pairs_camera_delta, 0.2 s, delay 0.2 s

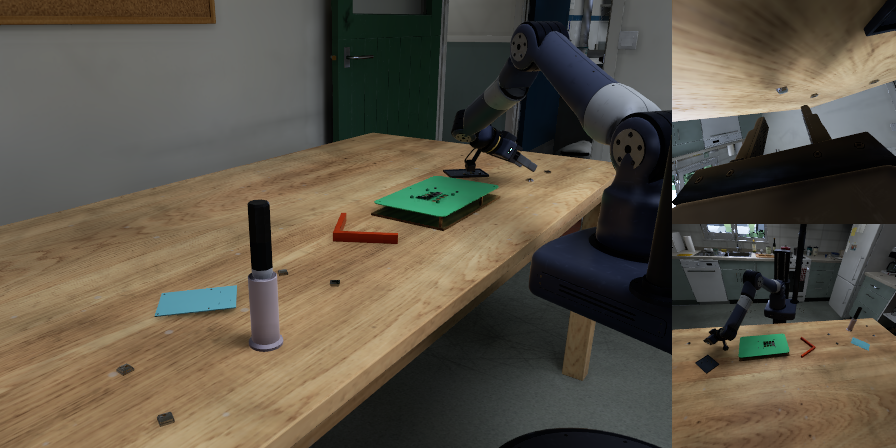R 523 -164 1587, 82 41 41, -30 -30 91, 50. Base. Camera 417, -1 -95 -33

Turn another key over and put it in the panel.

position x=+10 y=+8 z=+12 rotation rx=+0.7 ry=+0.1 rz=-1.7
